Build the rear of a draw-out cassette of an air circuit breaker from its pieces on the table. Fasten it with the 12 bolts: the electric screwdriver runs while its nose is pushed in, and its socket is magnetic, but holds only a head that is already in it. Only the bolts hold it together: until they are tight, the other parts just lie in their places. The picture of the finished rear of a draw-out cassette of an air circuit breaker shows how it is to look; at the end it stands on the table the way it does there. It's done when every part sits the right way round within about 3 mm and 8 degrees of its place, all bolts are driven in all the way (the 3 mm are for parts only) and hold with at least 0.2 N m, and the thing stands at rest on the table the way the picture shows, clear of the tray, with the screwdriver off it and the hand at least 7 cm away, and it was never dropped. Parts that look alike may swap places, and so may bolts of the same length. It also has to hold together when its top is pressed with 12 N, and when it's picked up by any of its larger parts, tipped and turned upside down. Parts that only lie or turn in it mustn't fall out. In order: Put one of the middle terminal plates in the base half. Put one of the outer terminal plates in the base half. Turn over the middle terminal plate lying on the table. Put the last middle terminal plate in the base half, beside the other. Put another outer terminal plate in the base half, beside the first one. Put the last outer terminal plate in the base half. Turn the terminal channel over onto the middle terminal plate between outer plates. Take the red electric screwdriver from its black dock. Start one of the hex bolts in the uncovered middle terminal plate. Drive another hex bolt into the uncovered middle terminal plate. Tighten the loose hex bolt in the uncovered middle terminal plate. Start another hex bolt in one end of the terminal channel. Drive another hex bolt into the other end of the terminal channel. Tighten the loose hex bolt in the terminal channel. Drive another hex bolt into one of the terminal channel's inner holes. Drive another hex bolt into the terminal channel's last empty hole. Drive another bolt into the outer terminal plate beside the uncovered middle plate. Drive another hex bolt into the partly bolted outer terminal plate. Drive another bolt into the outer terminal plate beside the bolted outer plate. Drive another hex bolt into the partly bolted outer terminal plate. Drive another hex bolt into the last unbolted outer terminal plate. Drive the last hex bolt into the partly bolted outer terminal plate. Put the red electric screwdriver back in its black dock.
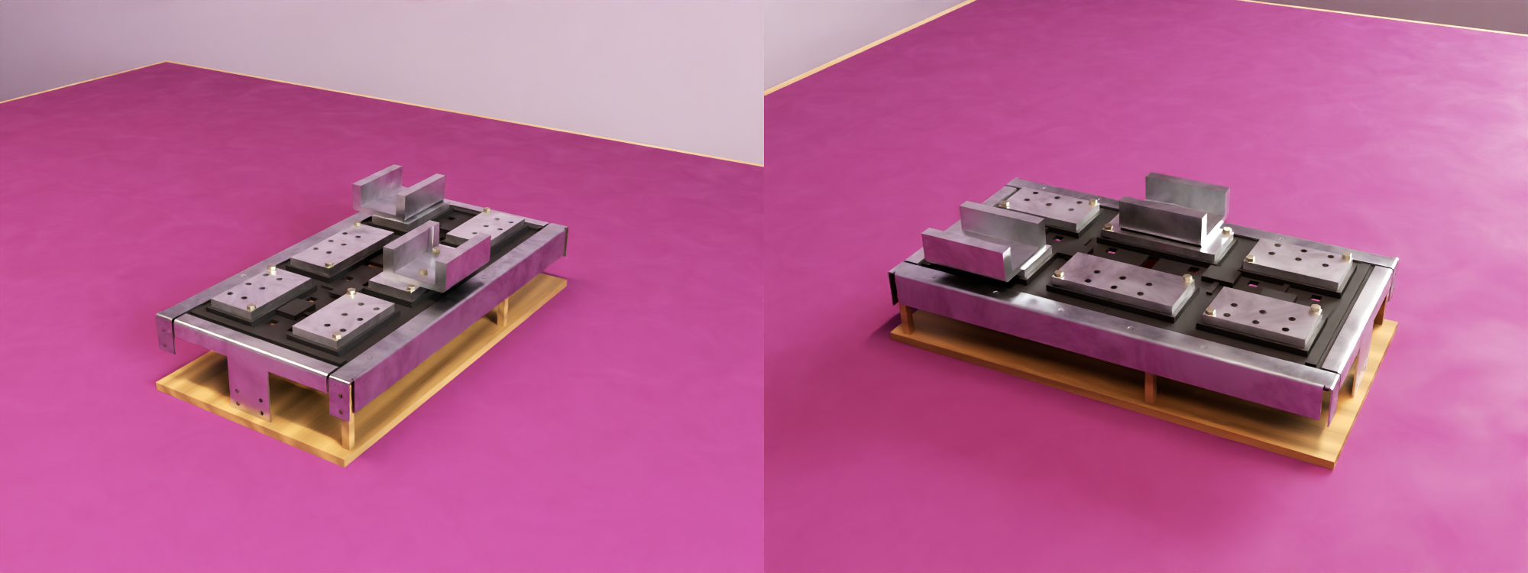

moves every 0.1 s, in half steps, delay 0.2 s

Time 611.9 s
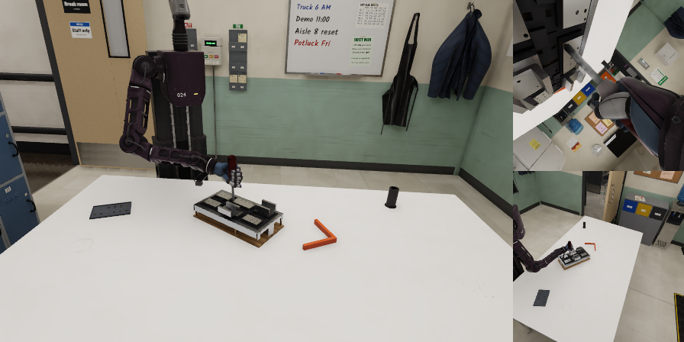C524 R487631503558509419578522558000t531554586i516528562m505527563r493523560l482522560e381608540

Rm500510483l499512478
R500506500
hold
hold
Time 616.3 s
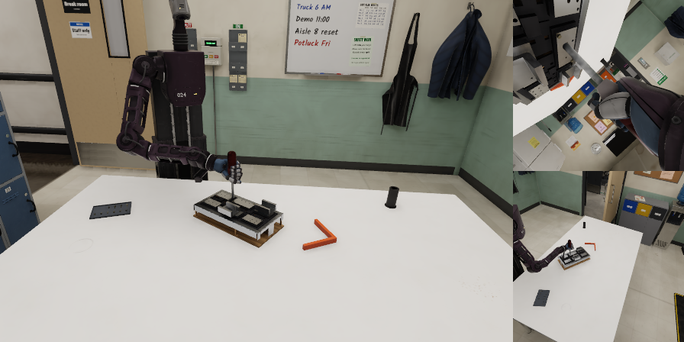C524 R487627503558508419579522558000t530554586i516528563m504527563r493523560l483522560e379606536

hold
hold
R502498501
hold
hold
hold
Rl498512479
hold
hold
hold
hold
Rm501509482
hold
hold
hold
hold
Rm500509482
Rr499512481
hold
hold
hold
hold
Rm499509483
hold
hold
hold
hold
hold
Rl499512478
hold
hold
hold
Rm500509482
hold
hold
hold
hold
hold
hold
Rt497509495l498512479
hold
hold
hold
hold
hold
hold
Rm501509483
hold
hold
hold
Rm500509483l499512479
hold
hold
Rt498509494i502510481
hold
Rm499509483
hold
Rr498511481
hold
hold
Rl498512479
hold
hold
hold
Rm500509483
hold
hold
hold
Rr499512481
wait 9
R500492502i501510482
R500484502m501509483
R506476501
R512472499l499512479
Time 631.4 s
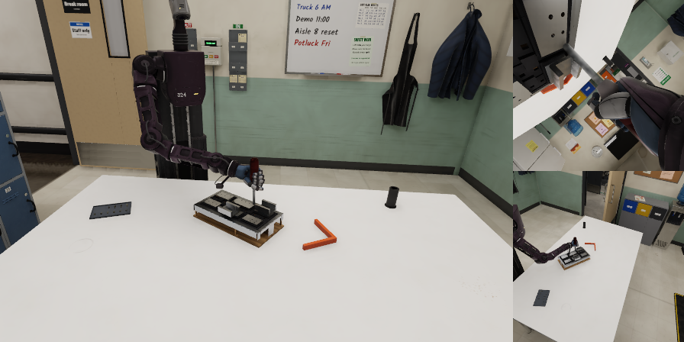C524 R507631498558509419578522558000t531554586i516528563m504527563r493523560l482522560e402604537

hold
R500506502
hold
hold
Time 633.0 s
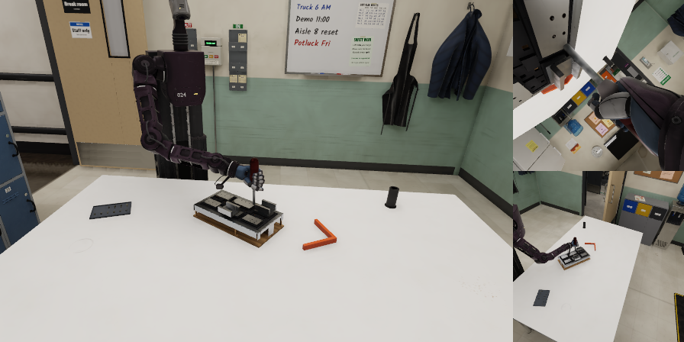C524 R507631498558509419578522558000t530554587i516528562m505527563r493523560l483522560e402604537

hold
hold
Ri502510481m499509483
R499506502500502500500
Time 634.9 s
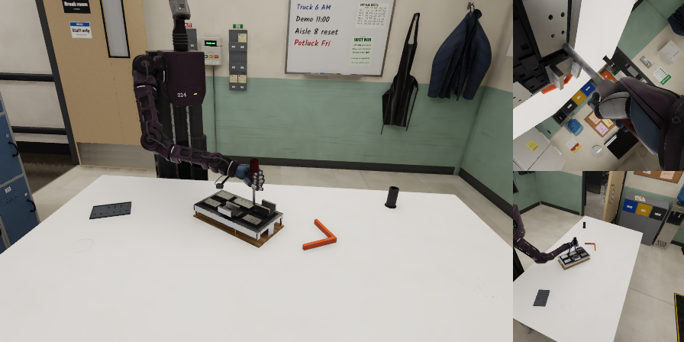C524 R507631498557509419579522558000t531554586i516528563m505527563r493523560l482523560e402604537

R500480502m500509483
R502476501
R502482501
R502488501e496490484
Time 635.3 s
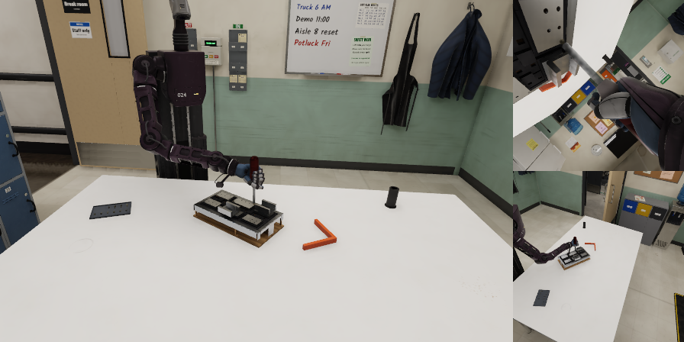C524 R507629498557508418579521557000t531554586i516528562m505527563r493523560l483523560e401604537

R500492502m499509483l498512479
hold
hold
hold
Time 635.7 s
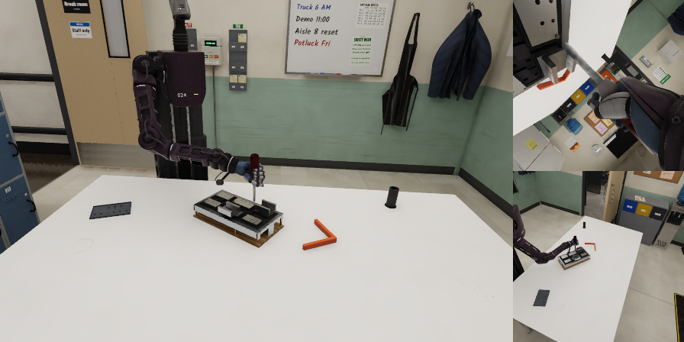C524 R508627498557508418579522558000t531554586i516528562m505527563r493523560l482523560e401603534

hold
hold
hold
hold
hold
Rm500509483
Rl499512479
hold
hold
hold
hold
hold
hold
Rr498511481
Rt497509495
Rl498512480
hold
hold
hold
hold
hold
Rr499511481
hold
hold
hold
hold
Rt497510494
hold
hold
hold
Rm501509483
hold
Rt498510493
hold
Rm500509483
hold
hold
hold
hold
Rm499509483
hold
Rr499511481
hold
Rt497510493
hold
hold
Rt497509494
hold
Rm500509483
hold
hold
hold
hold
hold
Rt497509495
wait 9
Rt498509494
Ri502510482
hold
R500496502m501509483
R500488502
R499478502
R491472504
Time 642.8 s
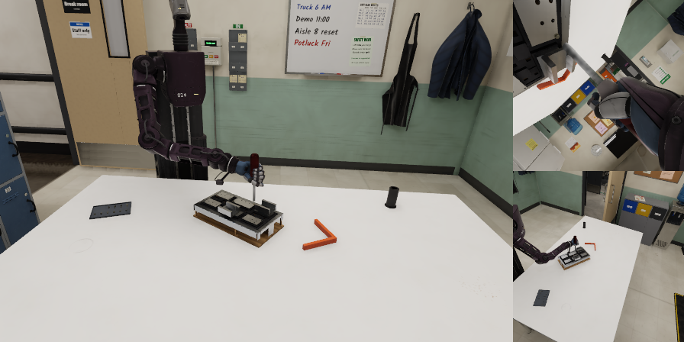C524 R507627498557508418579522558000t531554586i516528563m505527563r493523560l483522560e401603534

R478470503498502500500m500509483
R461476501499506502500
R445484501497510503500l499512480
R424490502495512503500
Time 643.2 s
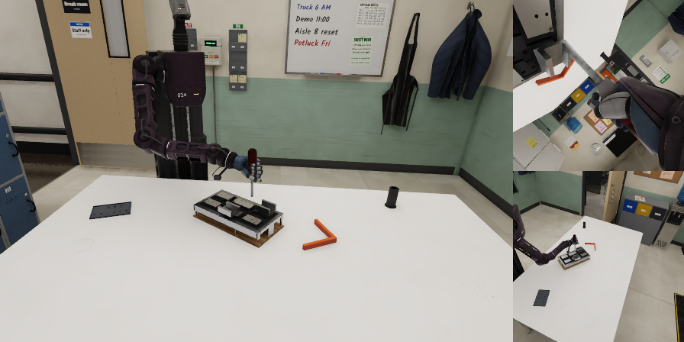C524 R504621498556508418579522557000t531554586i516528563m505527563r493523560l483522560e398601531

R408490501492512502500m499509483
R402488503492514502500
R404490502493516504500
R405496500495516503500
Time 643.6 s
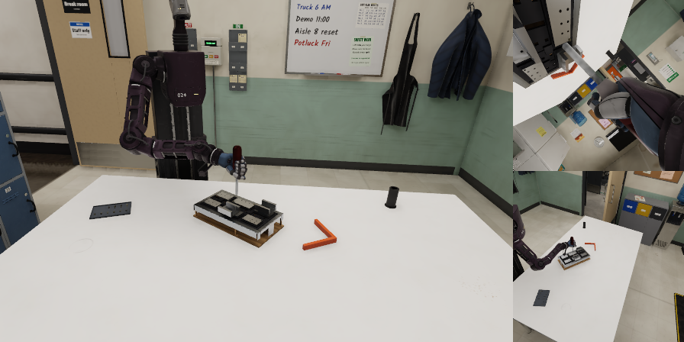C524 R488619497550506413583526549000t531554586i516528563m505527563r493523560l483522560e384603532

R407502499497516505500t497509494
R406508502501516506500l498512480
R402514503503516505500
R402520501506516507500
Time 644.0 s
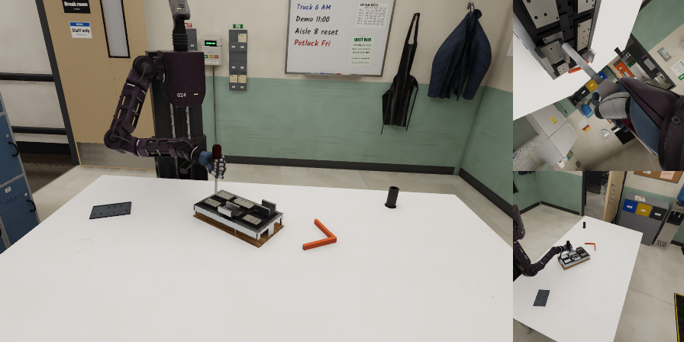C524 R468619497540504409587529540000t531554586i516528563m504527563r493523560l483522560e368604537

R403524500508516506500
R405526500510516506500m500509483
R403528500510518508500
R403526498512518509500i501510481e435464522
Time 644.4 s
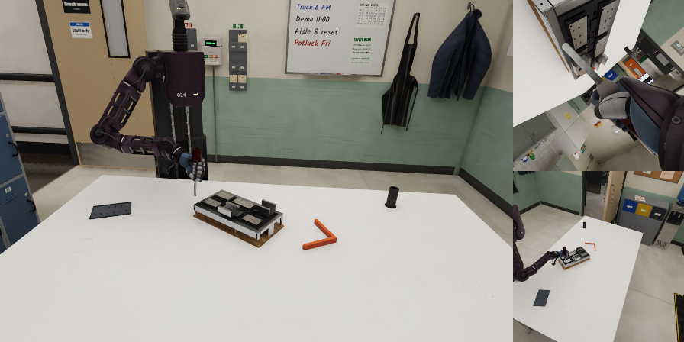C524 R448623496530510405589531532000t531554586i516528563m504527563r493523560l483522559e352602543

R403526500517516510500
R403524498522516513500
R403524500526516514500
R403520498528518516500
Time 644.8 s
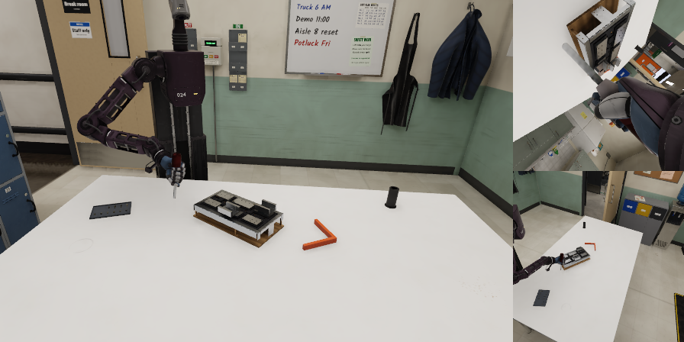C524 R428629496519521404590535525000t531554586i516528562m504527562r493523560l483522559e339595547

R405522498528516516500
R406526495529516518500
R410530495529516518500
R413534496531516517500
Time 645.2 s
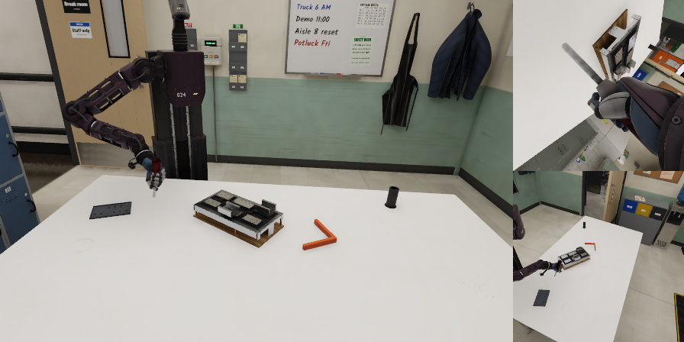C524 R408634495505540408589540522000t531554586i516528562m504527562r493523560l482522559e328581546

R419538499531514519500
R424544500532514521500
R428548501531512519500i502510481
R426548501533512519500
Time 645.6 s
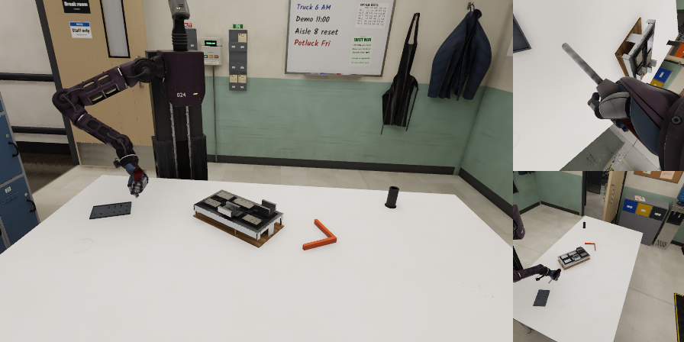C524 R390643495490557419586547522000t531554586i516528562m504527562r493523560l482522559e323570543

R424544502531512519500
R428544499532512521500
R432544498531510519500
R439540496529510518500
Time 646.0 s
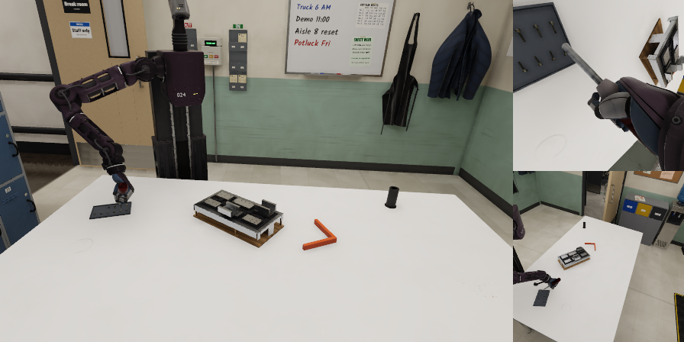C524 R374653495475571434581553526000t531554586i516528562m504527562r493523560l482522559e323566540

R448534498524510515500m501509483
R461530499519508510500
R473528500512504507500
R488526503507502504500
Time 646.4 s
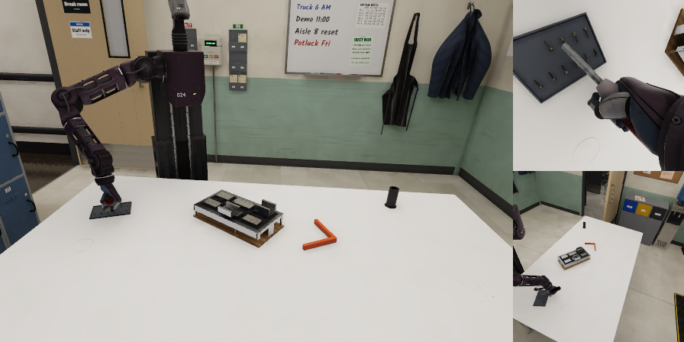C524 R361662494462578450576557531000t531554586i516528562m505527562r493523560l482522559e326567538

R499520502
R503510503m500509483
R502502501
hold
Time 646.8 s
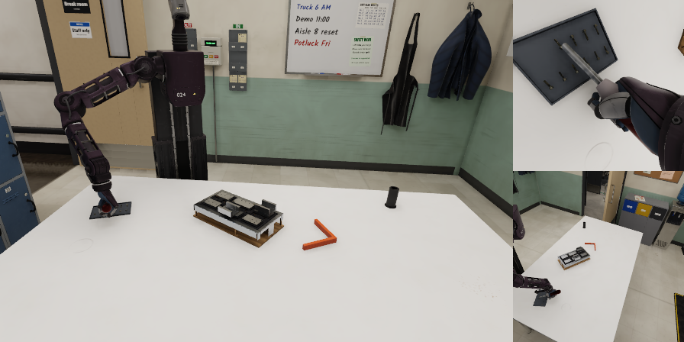C524 R359667494459579454575558532000t531554586i516528562m505527562r493523560l483522559e328571537

hold
R502496501500500498500
hold
Rm499509483
hold
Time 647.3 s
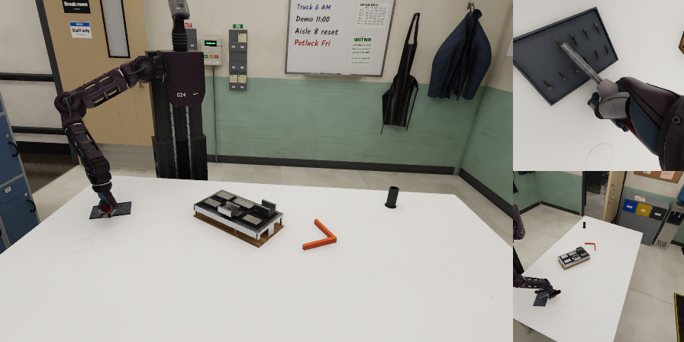C524 R359668494460579454575557532000t531554586i516528562m505527562r493523560l482522559e328572537

hold
hold
hold
hold
hold
Rm500509483
Rr499512482
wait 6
Rm501510483
hold
hold
hold
R502504500r498512482
R500512498500502498500
R500514498m500509483
R500508502
R503504503
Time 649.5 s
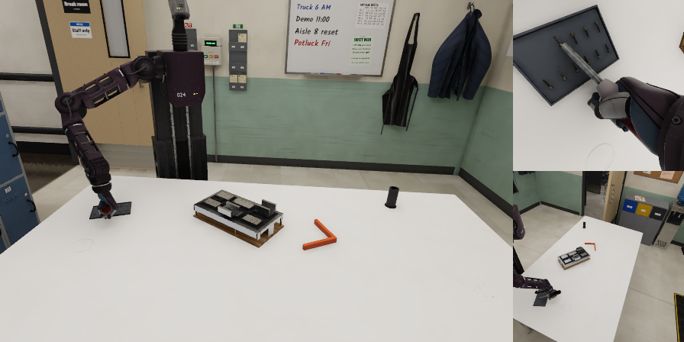C524 R359669493460579454576557532000t531554586i516528562m505527562r493523560l482522559e329572537

R501502506
R499502506
R500500508m499510483
R496500507498502500500
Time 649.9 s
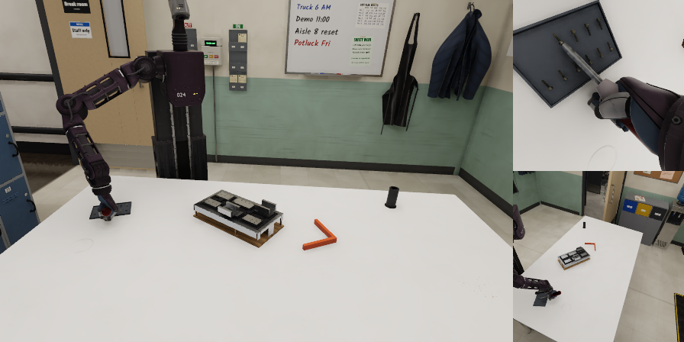C524 R358670493460579454576557532000t531554586i516528562m505527562r493523560l482522559e329574537

R489500507498506500500
R489500505498506499500
R494500501498504499500r499512482
Ri502510482
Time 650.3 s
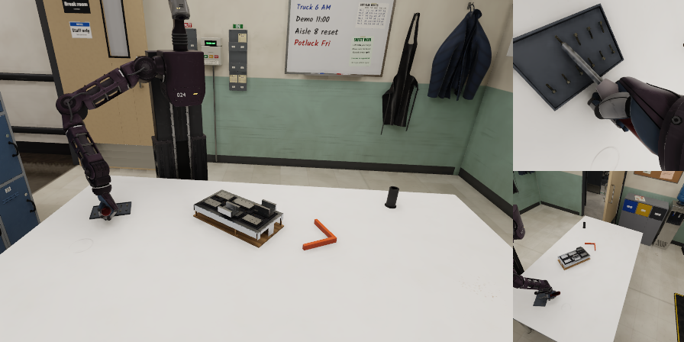C524 R357671495459579455576557531000t531554586i516528562m504527562r493523560l482523559e329573538

hold
Rm500510483
hold
hold
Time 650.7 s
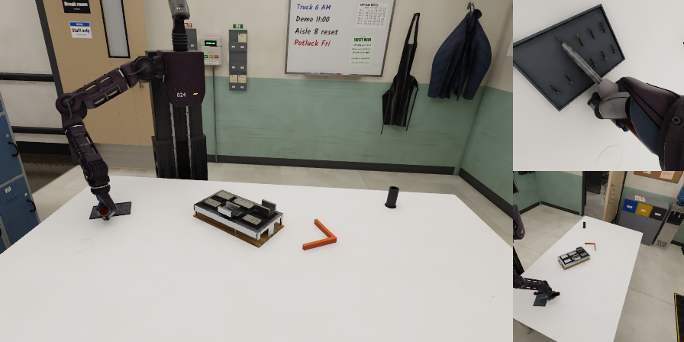C524 R356671495458579456577557529000t531554586i516528562m504527562r493523560l482523559e328573538

hold
hold
hold
hold
Rm501510484
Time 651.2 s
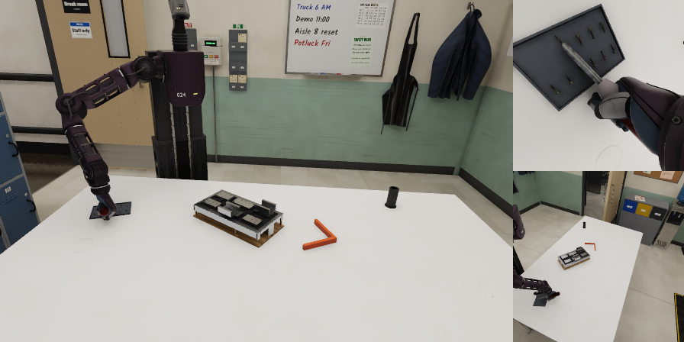C524 R356671495458579456577557529000t531554586i516528562m504527562r493523560l482523559e328573538

hold
hold
hold
hold
hold
